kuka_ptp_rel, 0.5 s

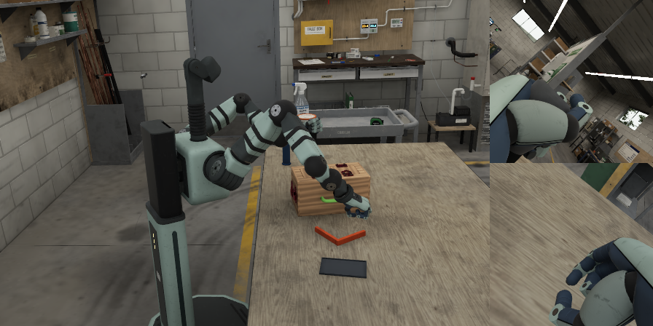R joints 146 19 -70 107 -58 -4 -2, 403 -523 142, 14 26 -96, 87 -50 0, 2, tips 15 29 90, 15 51 92, 5 37 62, -8 34 56. L joints 120 5 52 102 -50 41 12, 464 -200 378, -11 -95 31, -98 5 -21, 0, tips 33 -54 86, 16 -30 64, 4 -28 60, -8 -26 55. Torso joints 598. Base. Camera -539 -1699 892, 39 85 -34, 90 -43 -5

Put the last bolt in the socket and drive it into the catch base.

R: GRIP(2.2)
L: PTP_REL {A1 -0.56, A2 -0.26, A3 -0.35, A4 -0.04, A5 -0.87, A6 0.05, A7 -0.82}
L: SET_index({index_x 0.6, index_y 0.9, index_z 0.0})
